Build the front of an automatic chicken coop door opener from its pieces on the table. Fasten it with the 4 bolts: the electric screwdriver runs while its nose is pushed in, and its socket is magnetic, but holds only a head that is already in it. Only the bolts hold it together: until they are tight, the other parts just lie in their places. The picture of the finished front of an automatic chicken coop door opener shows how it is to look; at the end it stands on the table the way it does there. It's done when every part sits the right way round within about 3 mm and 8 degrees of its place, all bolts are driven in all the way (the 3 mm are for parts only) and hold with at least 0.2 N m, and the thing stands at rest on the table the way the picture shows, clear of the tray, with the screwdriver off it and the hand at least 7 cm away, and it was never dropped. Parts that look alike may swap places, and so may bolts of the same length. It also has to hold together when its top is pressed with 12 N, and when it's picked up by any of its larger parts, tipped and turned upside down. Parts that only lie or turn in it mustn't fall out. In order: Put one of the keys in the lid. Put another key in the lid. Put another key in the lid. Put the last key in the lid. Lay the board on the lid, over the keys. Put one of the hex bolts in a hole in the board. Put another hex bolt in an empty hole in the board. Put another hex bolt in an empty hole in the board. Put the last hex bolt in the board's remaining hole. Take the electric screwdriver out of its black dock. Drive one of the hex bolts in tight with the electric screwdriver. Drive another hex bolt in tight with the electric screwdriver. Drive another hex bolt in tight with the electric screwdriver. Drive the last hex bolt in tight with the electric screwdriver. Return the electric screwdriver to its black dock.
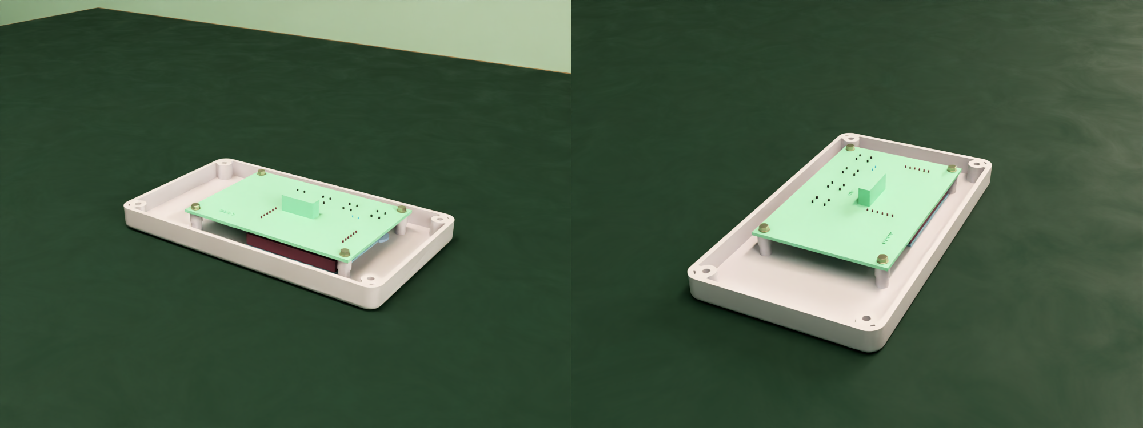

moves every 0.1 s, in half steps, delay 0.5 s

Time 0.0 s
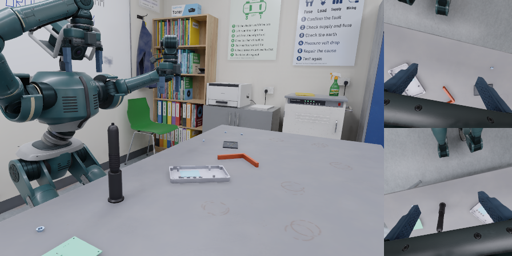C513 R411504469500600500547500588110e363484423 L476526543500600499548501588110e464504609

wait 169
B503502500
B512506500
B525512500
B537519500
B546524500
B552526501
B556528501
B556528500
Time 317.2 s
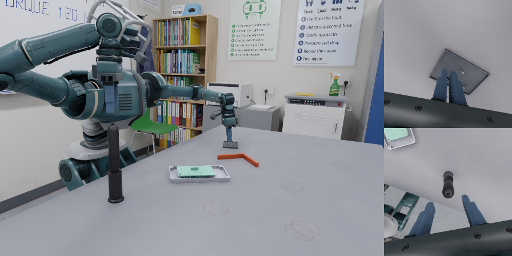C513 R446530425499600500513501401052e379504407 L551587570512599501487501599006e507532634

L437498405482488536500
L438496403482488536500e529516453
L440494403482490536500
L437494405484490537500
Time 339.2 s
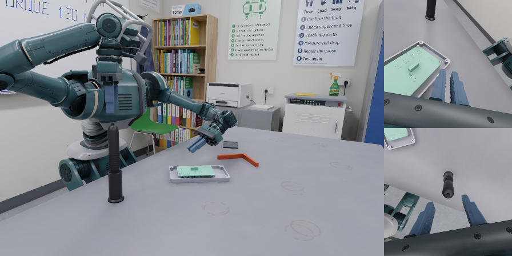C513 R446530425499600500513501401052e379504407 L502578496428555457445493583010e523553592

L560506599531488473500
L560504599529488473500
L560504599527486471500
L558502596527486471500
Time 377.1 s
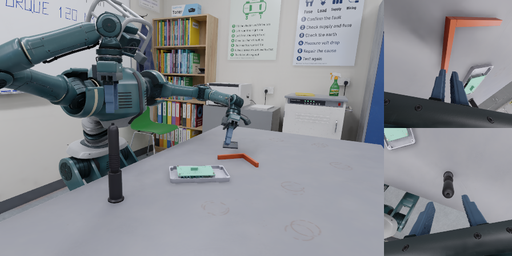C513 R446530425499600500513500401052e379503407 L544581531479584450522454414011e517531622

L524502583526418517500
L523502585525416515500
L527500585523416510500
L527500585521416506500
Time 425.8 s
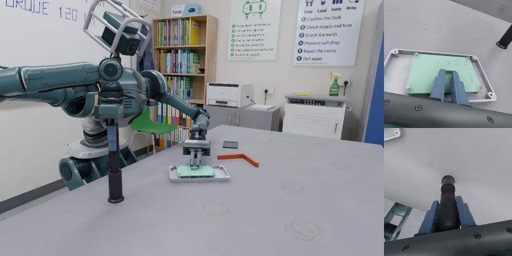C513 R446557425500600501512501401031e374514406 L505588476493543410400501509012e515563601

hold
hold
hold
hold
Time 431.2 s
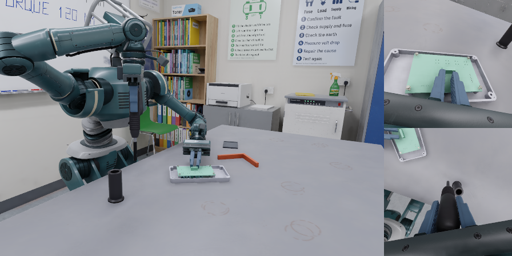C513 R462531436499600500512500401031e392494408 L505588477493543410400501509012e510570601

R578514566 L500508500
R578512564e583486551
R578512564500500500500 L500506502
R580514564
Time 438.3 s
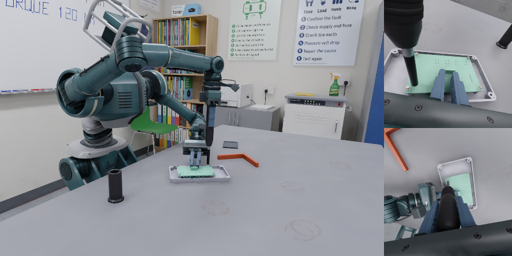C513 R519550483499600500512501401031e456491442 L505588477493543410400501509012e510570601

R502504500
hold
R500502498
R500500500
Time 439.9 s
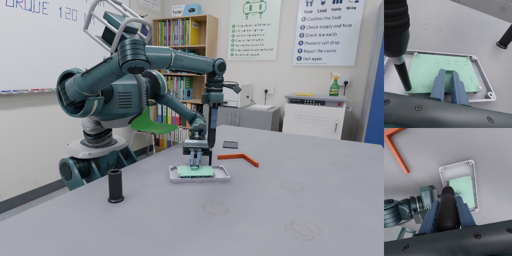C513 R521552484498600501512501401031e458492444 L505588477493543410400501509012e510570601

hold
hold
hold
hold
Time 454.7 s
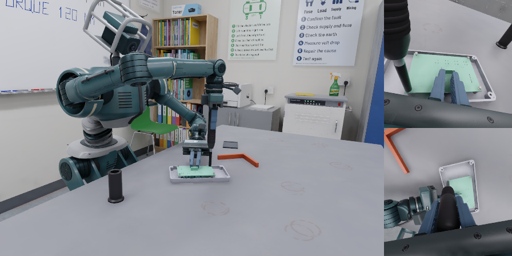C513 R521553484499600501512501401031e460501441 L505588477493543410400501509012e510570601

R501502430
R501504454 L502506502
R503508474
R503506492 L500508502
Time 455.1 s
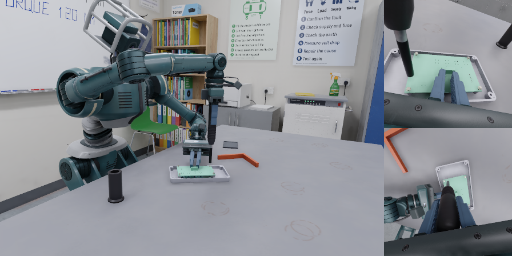C513 R521548479499600500512500401031e458499439 L505588477493543410400501509012e510570601

hold
hold
hold
hold
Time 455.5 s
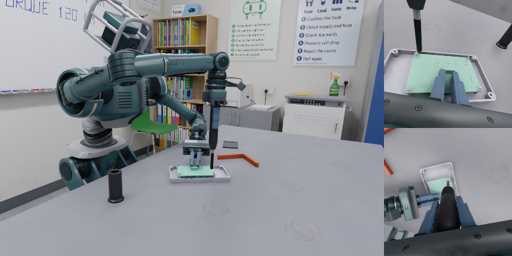C513 R521548464499600501512501401031e454501432 L505588477493543410400501509012e510570601

hold
hold
hold
hold
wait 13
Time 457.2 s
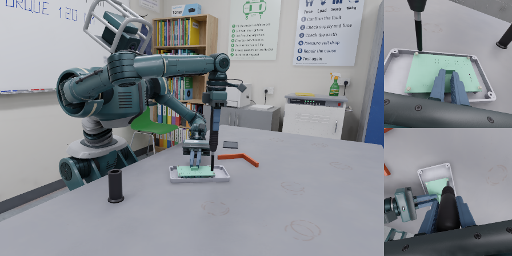C513 R521549463499600500512501401031e454501432 L505588477493543410400501509012e510570601

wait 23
R504502500
R508504503
R508506505
R506506503
R504504500
R502502498 L502506500
R500502500
R500502500 L500508500
hold
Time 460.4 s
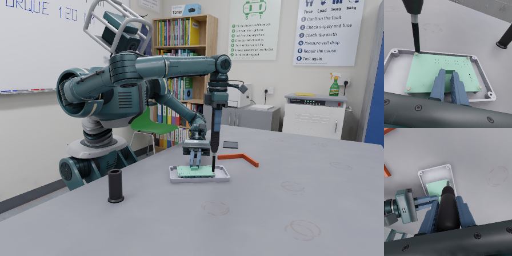C513 R522551464499600500512501401031e455502433 L505588477493543410400501509012e510570601

R502502500 L500506502
hold
R500504500
L500508500
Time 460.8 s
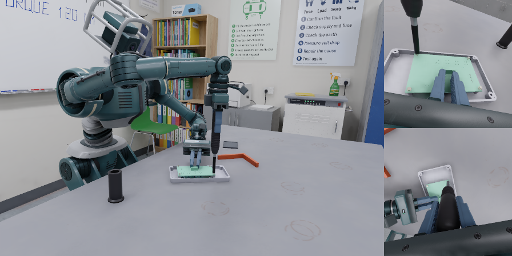C513 R523551464499600500512501401031e455502433 L505588477493543410400501509012e510570601

hold
hold
hold
hold
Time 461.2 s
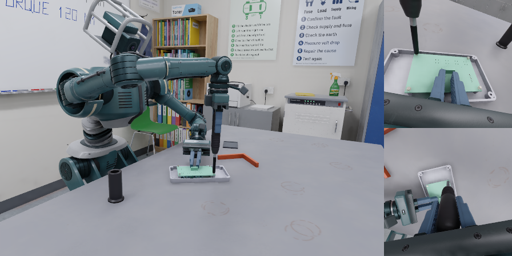C513 R523552464499600500512501401031e455502433 L505588477493543410400501509012e510570601

hold
hold
hold
hold
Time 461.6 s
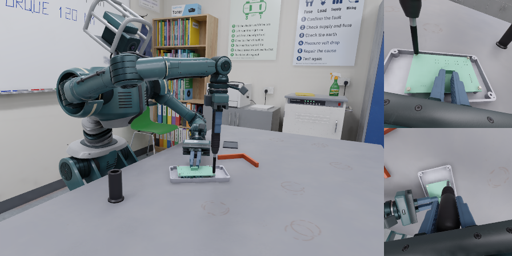C513 R523552464499600500512501401031e455502433 L505588477493543410400501509012e510570601

hold
hold
hold
hold
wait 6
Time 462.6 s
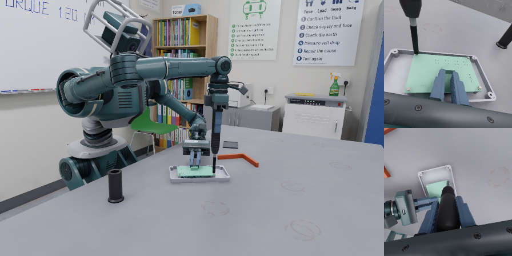C513 R523552464499600500512501401031e455502433 L505588477493543410400501509012e510570601

hold
hold
R500500500
R500498498
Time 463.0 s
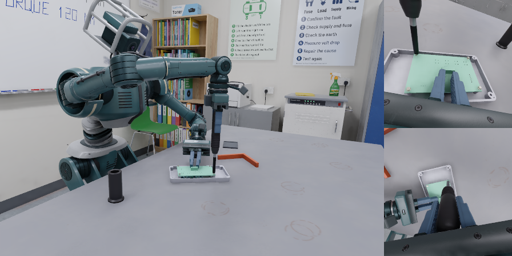C513 R523552464499600500512501401031e455502433 L505588477493543410400501509012e510570601

hold
R502500496
L502506502
R502498500
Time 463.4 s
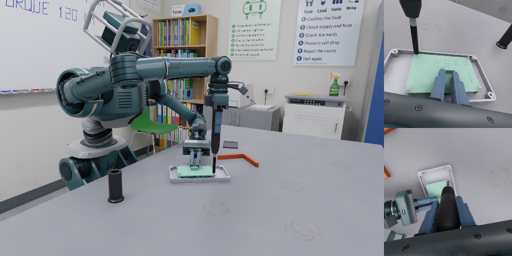C513 R523552464499600500512501401031e455502433 L505588477493543410400501509012e510570601

R502500502
L500508500
R502500502
hold
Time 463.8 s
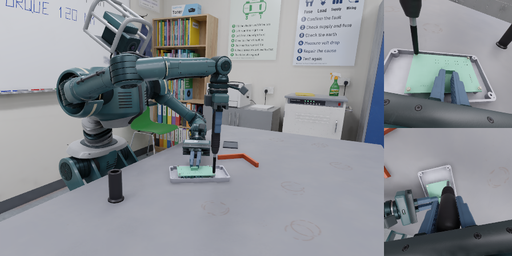C513 R523552464499600501512501401031e455503433 L505588477493543410400501509012e510570601

R500500502
R498500502
hold
R496498500 L500506502
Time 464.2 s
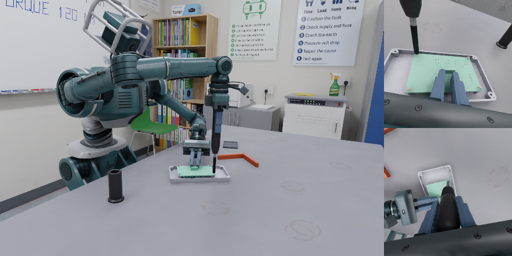C513 R523552464498600500512501401031e455502434 L505588477493543410400501509012e510570601

R496500498
hold
R500502498
R500502498
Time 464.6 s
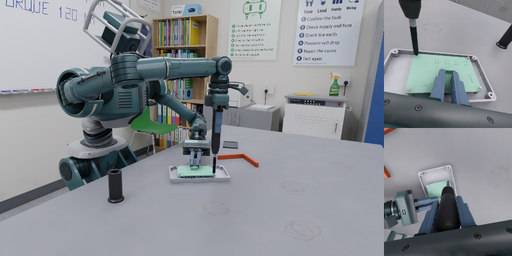C513 R523552464499600500512500401031e455503434 L505588476493543410400501509012e510570601

R500502496
R500502498 L502508500
R502500500
hold
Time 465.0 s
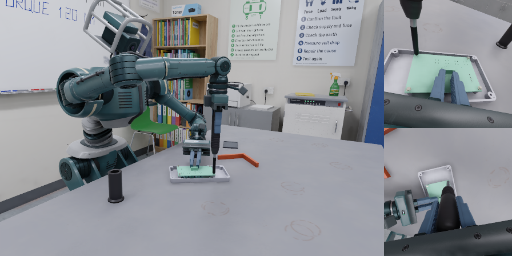C513 R523552464500600501512501401031e455503433 L505588477493543410400501509012e510570601

L500506502
hold
L500508500
hold
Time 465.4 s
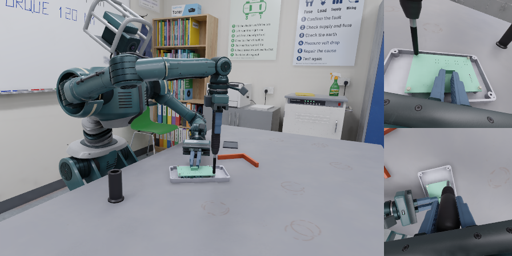C513 R523552464499600501512501401031e455503433 L505588477493543410400501509012e510570601

hold
L500506502
Re506530497
L502508502
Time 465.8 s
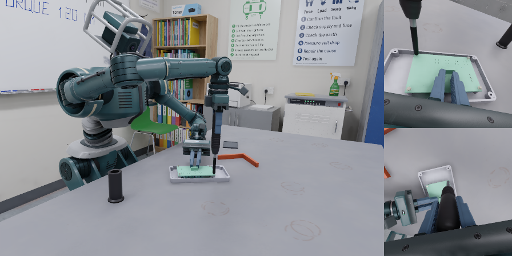C513 R523552464499600501512501401031e455503433 L505588477493543410400501509012e510570601

hold
R500502500 L502506500
L500506500
hold
L500508502
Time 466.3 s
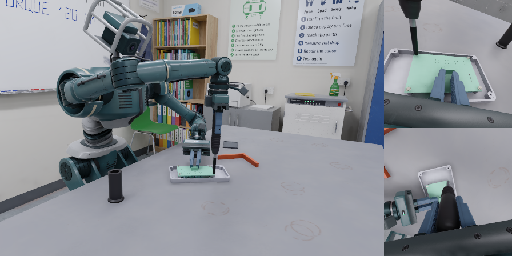C513 R523552464499600501512501401031e456505433 L505588477493543410400501509012e510570601

hold
hold
L500506500
hold
L500508500
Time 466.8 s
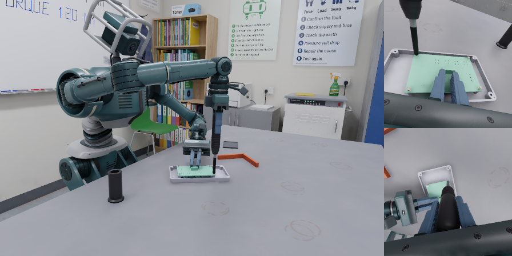C513 R523552464499600501512501401031e456507433 L505588477493543410400501509012e510570601

hold
L502506502
hold
L502508500
hold
L500506500
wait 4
R500506500
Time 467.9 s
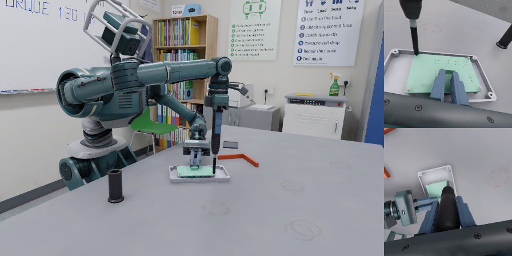C513 R523552464499600501512501401031e456507433 L505588477493543410400501509012e510570601

R500510500
hold
R502508498
R502510498 L502508500
hold
R500510500
L500508502
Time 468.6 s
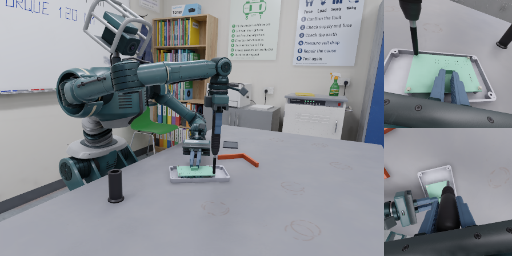C513 R523553464499600500512501401031e456507433 L505588477493543410400501509012e510570601

R500510500
hold
R502510498
R502512498
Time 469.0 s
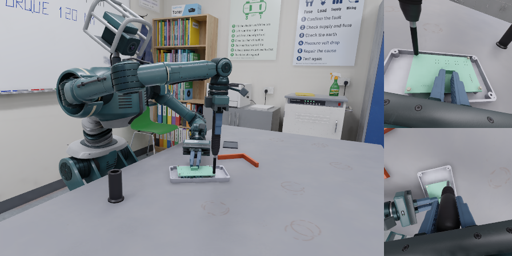C513 R523553464499600501512501401031e456507433 L505588477493543410400501509012e510570601

hold
R500510500
hold
hold
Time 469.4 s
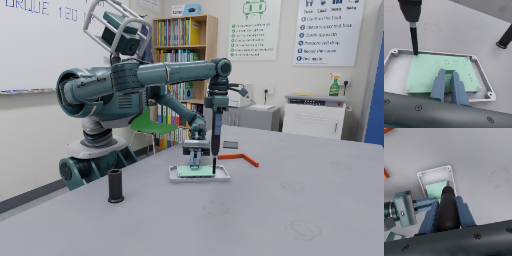C513 R523553464499600500512500401031e456507433 L505588477493543410400501509012e510570601

hold
R502512498
hold
hold
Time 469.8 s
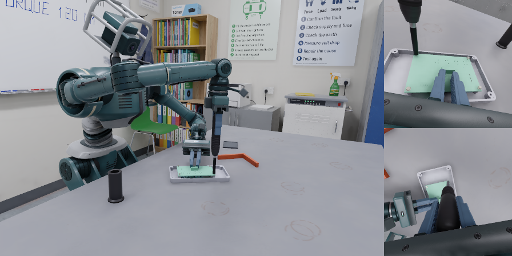C513 R523553464499600500512500401031e456507433 L505588477493543410400501509012e510570601

hold
hold
hold
hold
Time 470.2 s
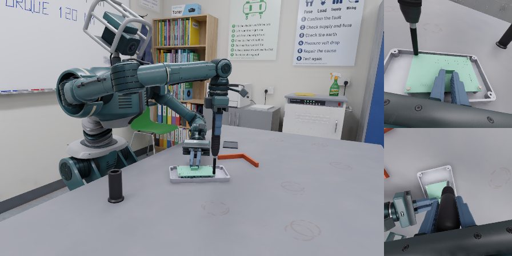C513 R523554464499600501512501401031e456507433 L505588477493543410400501509012e510570601

R500512500
hold
hold
hold
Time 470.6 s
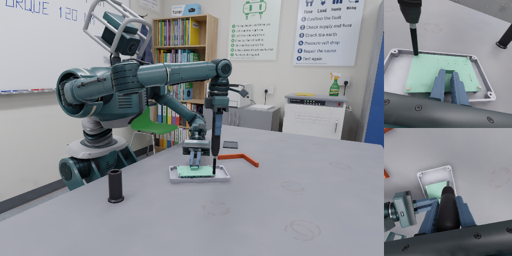C513 R523554464499600501512501401031e456507433 L505588477493543410400501509012e510570601

hold
hold
hold
hold
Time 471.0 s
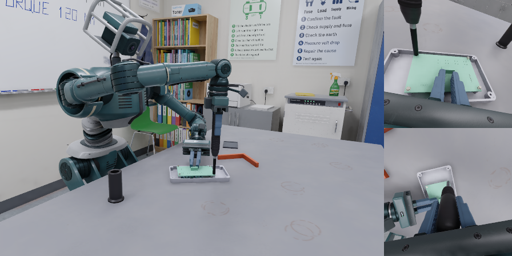C513 R523554464499600500512500401031e456507433 L505588477493543410400501509012e510570601

R502512498
hold
hold
hold
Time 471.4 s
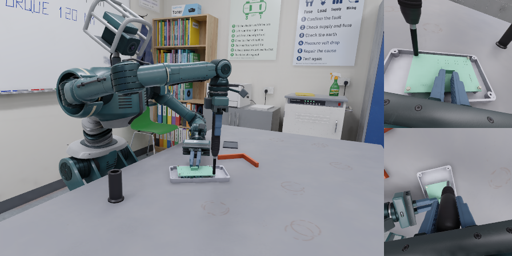C513 R523554464499600500512500401031e456508432 L505588477493543410400501509012e510570601

hold
hold
hold
hold
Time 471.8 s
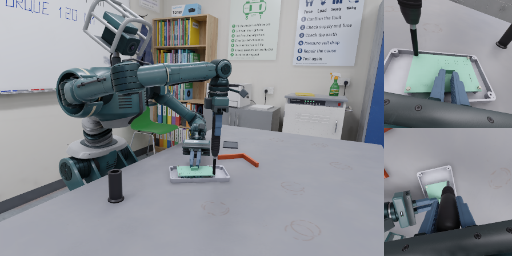C513 R523554464499600501513501401031e456508433 L505588477493543410400501509012e510570601

hold
hold
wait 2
Re504534496
hold
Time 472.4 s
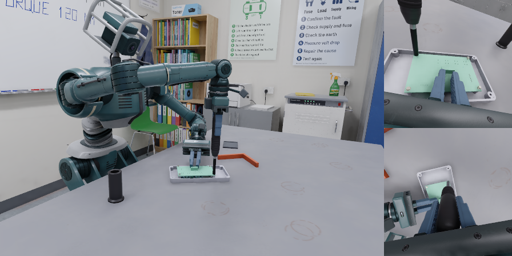C513 R523554464499600501512501401031e456508433 L505588477493543410400501509012e510570601

hold
hold
hold
hold
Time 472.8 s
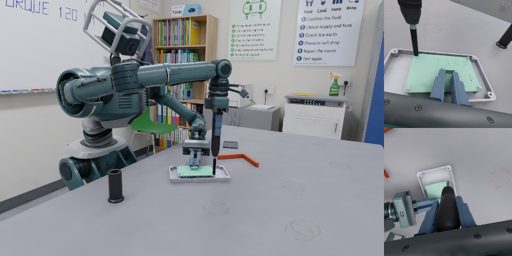C513 R523554464499600500513501401031e456508433 L505588477493543410400501509012e510570601

hold
hold
hold
hold
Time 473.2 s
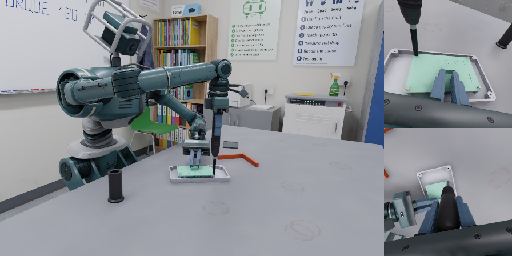C513 R523554464499600500513501401031e457511432 L505588477493543410400501509012e510570601

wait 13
R500510500
R500502498
R500494498
R500490498
R500484500
R496470500
R482462500
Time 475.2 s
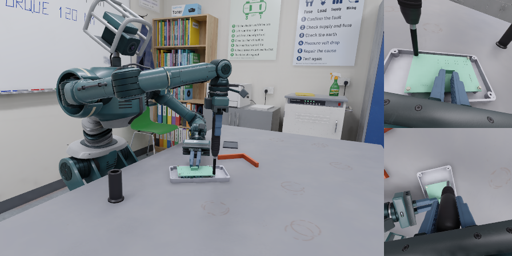C513 R523554464499600500513501401031e457511432 L505588477493543410400501509012e510570601

R454478495 L502506500
R431494491
R419500490 L500508500
R416500493
